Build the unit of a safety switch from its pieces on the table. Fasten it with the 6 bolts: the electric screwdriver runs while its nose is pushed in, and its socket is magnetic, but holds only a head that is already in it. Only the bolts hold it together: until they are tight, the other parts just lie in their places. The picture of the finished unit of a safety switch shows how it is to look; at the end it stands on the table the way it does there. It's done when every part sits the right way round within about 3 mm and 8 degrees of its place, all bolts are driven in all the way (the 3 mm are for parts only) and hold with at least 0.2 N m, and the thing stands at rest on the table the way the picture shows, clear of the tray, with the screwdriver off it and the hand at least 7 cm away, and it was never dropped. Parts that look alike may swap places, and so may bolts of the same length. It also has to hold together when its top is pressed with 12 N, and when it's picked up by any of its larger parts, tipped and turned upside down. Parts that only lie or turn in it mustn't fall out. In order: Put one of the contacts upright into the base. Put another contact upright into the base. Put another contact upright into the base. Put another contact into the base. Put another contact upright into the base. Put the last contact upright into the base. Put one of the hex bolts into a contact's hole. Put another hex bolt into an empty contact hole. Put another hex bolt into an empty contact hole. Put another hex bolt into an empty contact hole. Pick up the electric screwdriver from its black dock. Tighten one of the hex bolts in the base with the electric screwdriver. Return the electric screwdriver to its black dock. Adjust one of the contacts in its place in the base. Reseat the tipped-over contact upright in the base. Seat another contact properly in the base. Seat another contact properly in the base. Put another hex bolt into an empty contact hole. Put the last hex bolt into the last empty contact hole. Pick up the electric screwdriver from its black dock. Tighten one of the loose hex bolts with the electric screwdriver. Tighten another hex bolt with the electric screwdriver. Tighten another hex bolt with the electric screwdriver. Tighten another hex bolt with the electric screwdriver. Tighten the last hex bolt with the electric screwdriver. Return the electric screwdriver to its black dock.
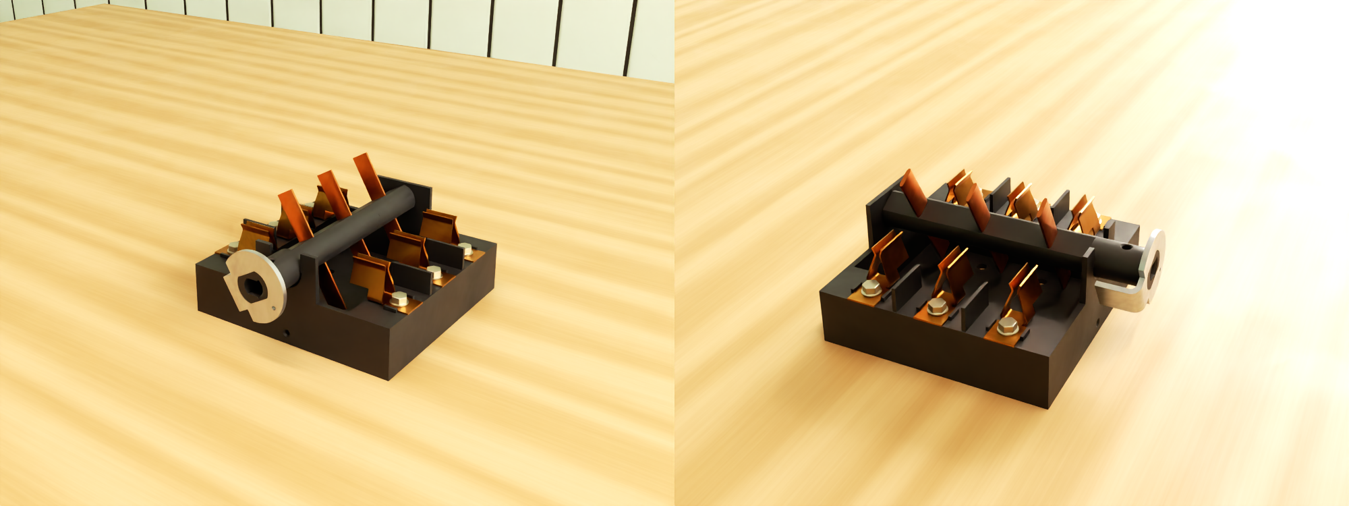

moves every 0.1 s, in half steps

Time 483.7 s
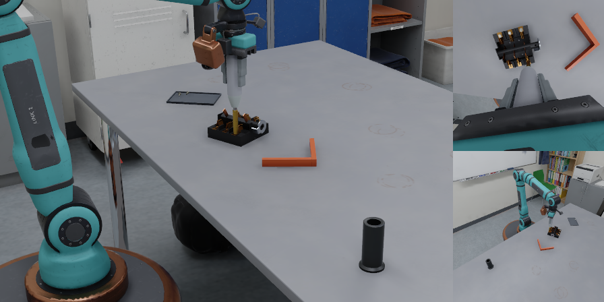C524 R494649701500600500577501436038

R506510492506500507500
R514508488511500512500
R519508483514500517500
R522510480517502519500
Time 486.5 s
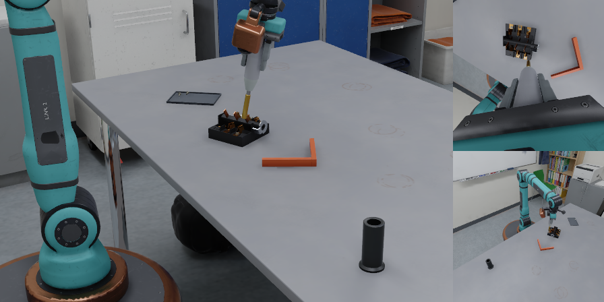C524 R507636695482598505596519477038

R530476538501424494500
R531482542501424494500
R531484544501424494500
R533490541501424496500
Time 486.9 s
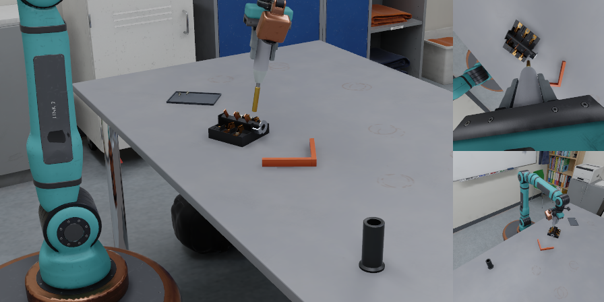C524 R512633702485599497596516522038

R533494541503424495500
R530494540503424495500
R526494541505422495500
R518494541505422495500
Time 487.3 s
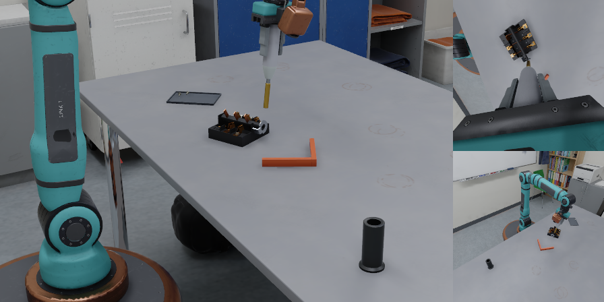C524 R518633709490599493576513563038

R506496542505422497500
R492496541505424497500
R477494541505424497500
R467494541505424497500
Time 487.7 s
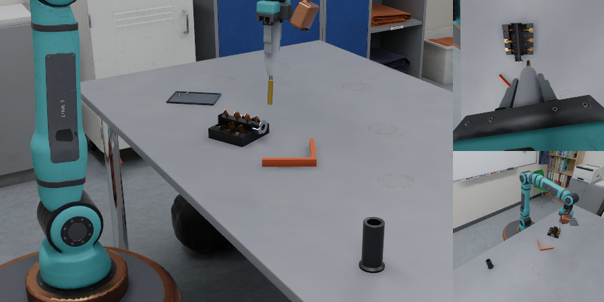C524 R519633716495600492545509589038

R462494540505422497500
R462498540506422499500
R463500542506424501500
R463506542506424501500
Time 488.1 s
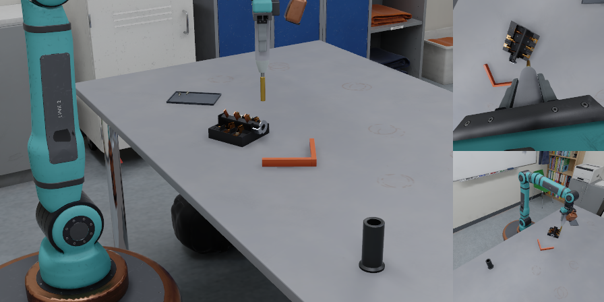C524 R512634724500600494495506600038

R463508542506424501500
R463512542506422501500
R465514542505424503500
R466518539505428503500
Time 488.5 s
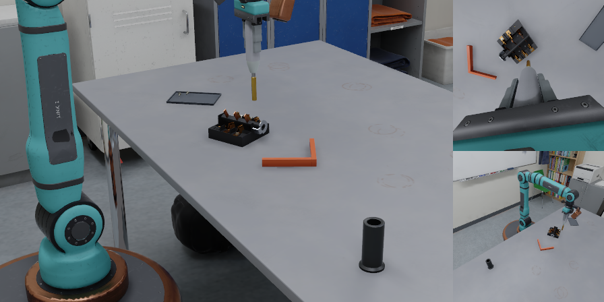C524 R506636731501600498451502587038

R470522530505438503500
R474524519502452501500
R477526508502468501500
R484522500502482501500
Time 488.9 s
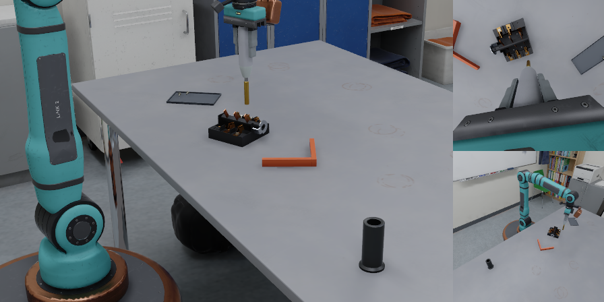C524 R501641735500600500426500567038

R489516497
R493510496500498500500
hold
hold
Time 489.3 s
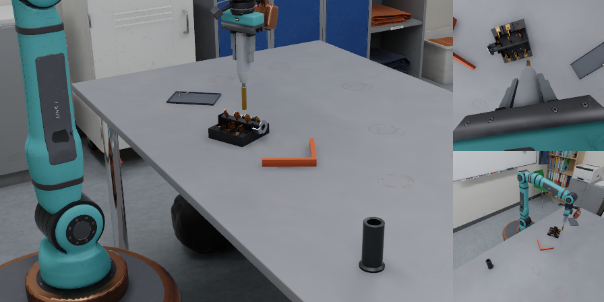C524 R500644735500600500424500565038

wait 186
R498494499
R500490498
R501482496500502500500
R511472485500510500500
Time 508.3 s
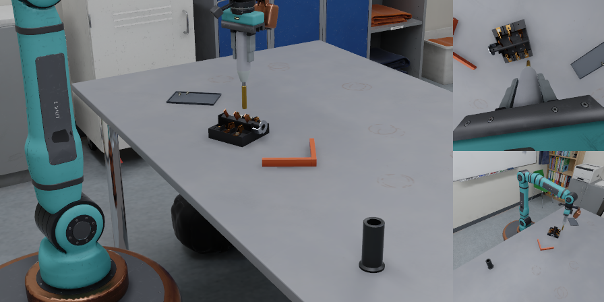C524 R501643734500600500424500565038

R522462472500522500500
R541460451500538500500
R560462432500552500500
R573466418500562498500
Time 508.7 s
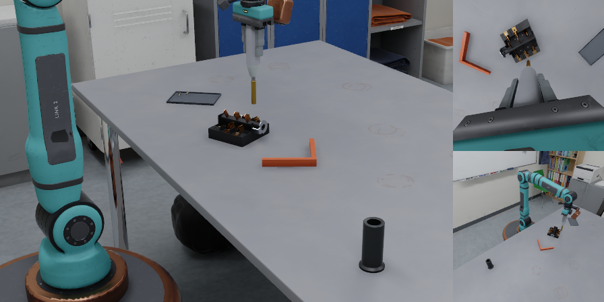C524 R507638728499600501438499578038

R579470409500568498500
R573472404498570499500
R564474398498570500500
R548472392498570500500
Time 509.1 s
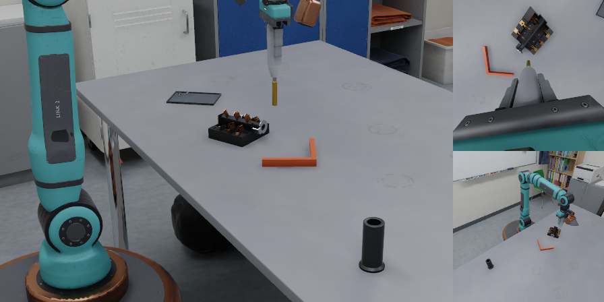C524 R521633710499600501479499598038

R536474386498570499500
R527476382498570499500
R522478379498570499500
R520482378500572500500
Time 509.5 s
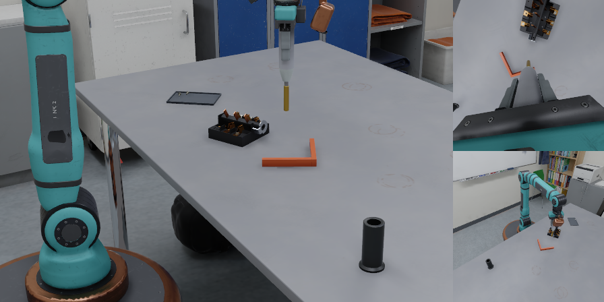C524 R527630690499600500521500598038

R521484375500572500500
R519486376498574500500
R517486376498574500500
R519488376498574500500
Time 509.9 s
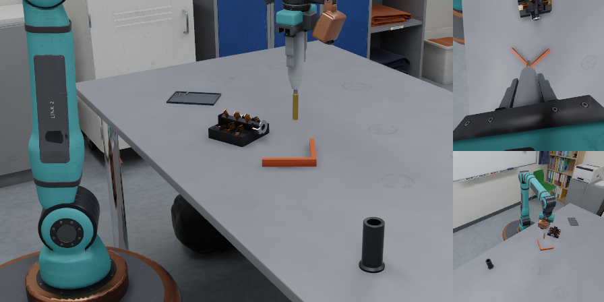C524 R530628671499600501556500583038

R523488375498572499500
R525490376498572499500
R525490376498572500500
R523488377498572500500
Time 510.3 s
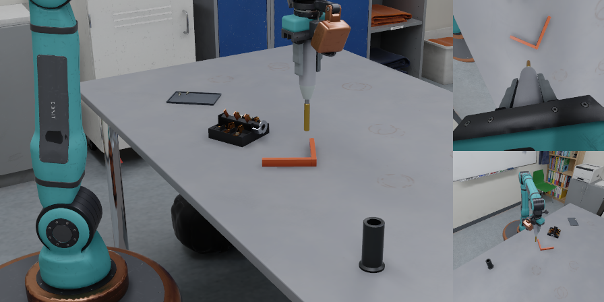C524 R535627648499600501588500547038

R523486377498574500500
R522486377498574500500
R521486375500574500500
R521486375500572500500
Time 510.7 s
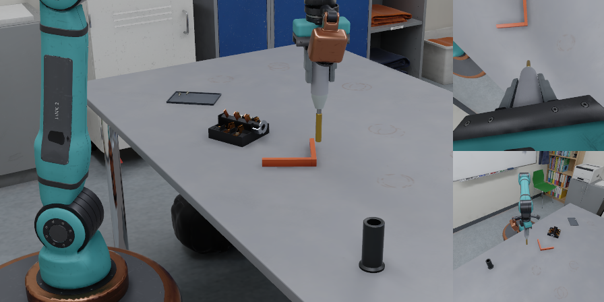C524 R539625629499600501599501511038

R521488375500572500500
R521488375498572500500
R521488375498574500500
R521490375498574500500
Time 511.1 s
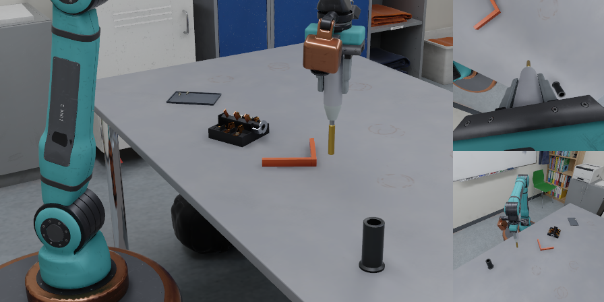C524 R544624608499600501595501468038

R521494375498574500500
R521496375500572500500
R523498375500572500500
R523500377500572500500
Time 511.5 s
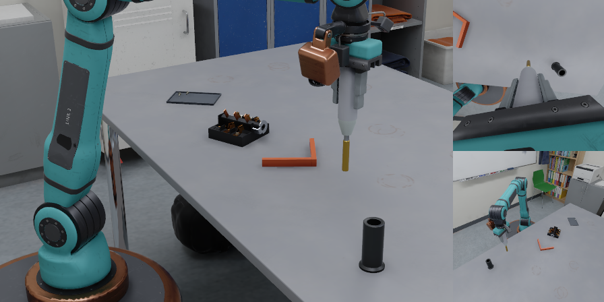C524 R549624584499600502568502427038

R523504377498572500500
R522506377498572500500
R522506377498572499500
R519506384500568498500
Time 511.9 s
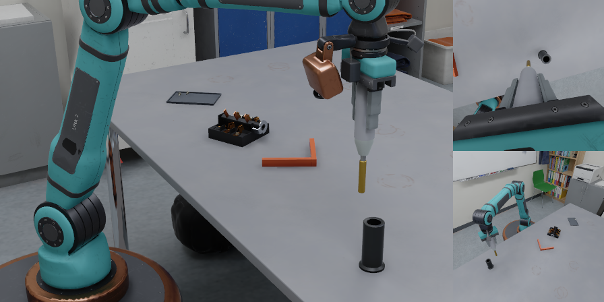C524 R553625563500600501531501405038

R514504396500560500500
R509502418500548500500
R506500441500534500500
R502496467
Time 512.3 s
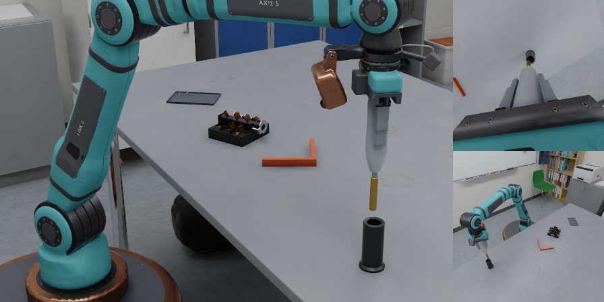C524 R555627550500600501506501400038

R501496485500508500500
R499494496
hold
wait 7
R498498500
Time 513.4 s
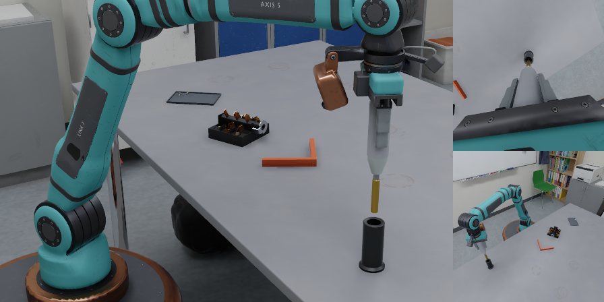C524 R556627548500600501502501400038

R498504500
R498518500
R496538501498500499500
R496556501
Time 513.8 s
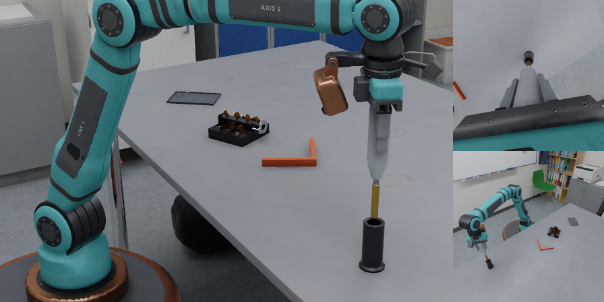C524 R556630548500600501502501400038

R494570501
R496574501
R498574500
R500566500
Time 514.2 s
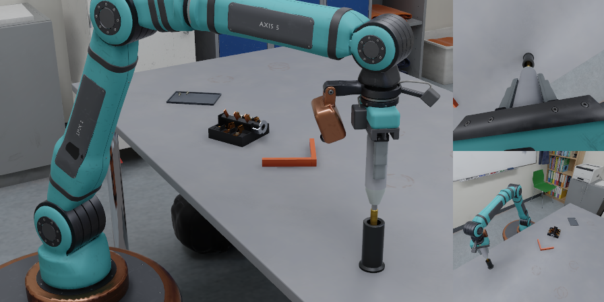C524 R555644548500600500502500400038

R498550500
R498536500
R498524499
R498516499
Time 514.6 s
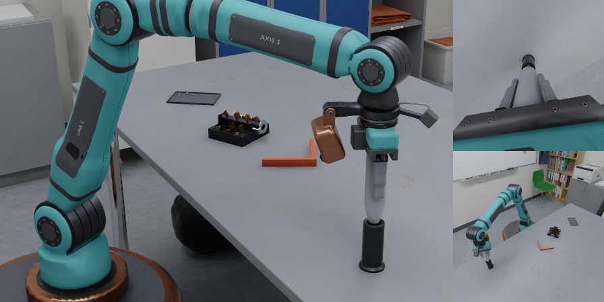C524 R555652548500600500502500400038

R500510498
R498504499
hold
hold
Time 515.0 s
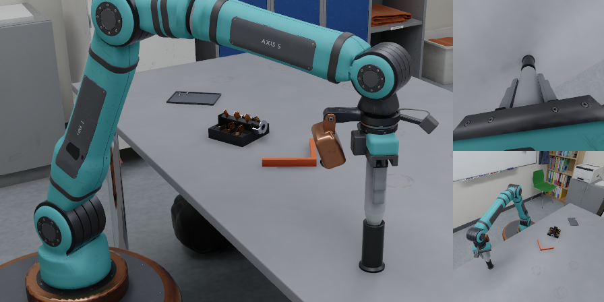C524 R555654548500600501502501400038

hold
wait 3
R498498499500502500534
hold
hold
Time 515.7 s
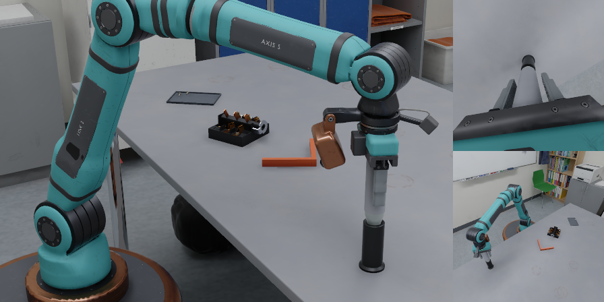C524 R555654548500600501501501400063

hold
hold
R498498500
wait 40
R498492500
R498484500
